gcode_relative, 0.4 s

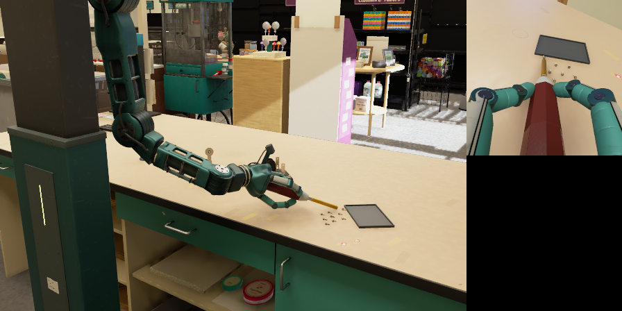R 377 -356 58, 61 -66 -43, -79 -52 -33, 24, tips 0 -22 151, 18 11 151, -16 9 151. Base. Camera -717 -969 543, 76 58 -28, 60 -80 -1

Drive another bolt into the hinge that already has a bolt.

G91 G1 X-9.0 Y-1.8 Z-2.4 A6.2 B-5.5 C-0.8 S8.9
